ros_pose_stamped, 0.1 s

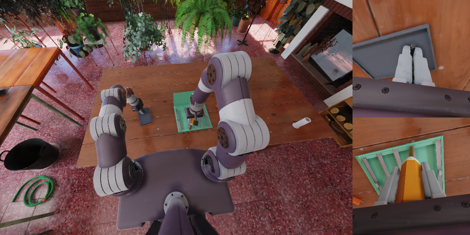R 362 -158 912, 1 0 -100, 0 100 0, 34. L 557 205 778, -5 -20 -98, 97 -26 0, 7. Base. Camera 9 -8 1590, 49 -6 -87, -12 -99 0
right_pose: {position: {x: 0.3620, y: -0.1576, z: 0.9120}, orientation: {x: 0.000, y: 1.000, z: 0.001, w: 0.006}}
right_gripper: {position: 0.0343}
left_pose: {position: {x: 0.5574, y: 0.2053, z: 0.7777}, orientation: {x: 0.789, y: 0.606, z: -0.083, w: 0.065}}
left_gripper: {position: 0.0068}
base: {forward: 0.0000, left: 0.0000, turn_left: 0.000}

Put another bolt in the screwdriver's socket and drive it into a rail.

right_pose: {position: {x: 0.3619, y: -0.1574, z: 0.9137}, orientation: {x: 0.000, y: 1.000, z: 0.001, w: 0.006}}
right_gripper: {position: 0.0252}
left_pose: {position: {x: 0.5574, y: 0.2060, z: 0.7771}, orientation: {x: 0.789, y: 0.606, z: -0.083, w: 0.065}}
left_gripper: {position: 0.0084}
base: {forward: 0.0000, left: 0.0001, turn_left: 0.000}
